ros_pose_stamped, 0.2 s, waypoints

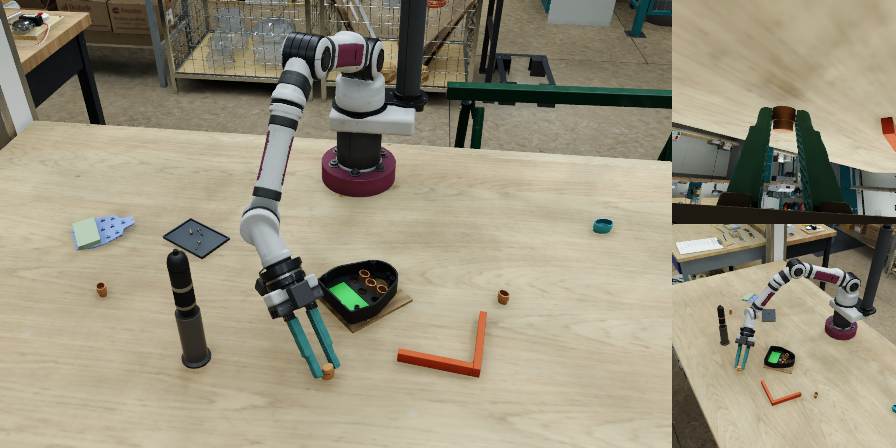R 593 11 29, 51 49 -71, -69 72 0, 21. Camera 1242 121 795, -79 -11 -60, -14 99 0
pose: {position: {x: 0.5934, y: 0.0114, z: 0.0293}, orientation: {x: -0.345, y: 0.858, z: 0.142, w: 0.354}}
gripper: {position: 0.0209}

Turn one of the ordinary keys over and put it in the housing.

pose: {position: {x: 0.5880, y: 0.0113, z: 0.0516}, orientation: {x: -0.371, y: 0.855, z: 0.150, w: 0.331}}
gripper: {position: 0.0179}
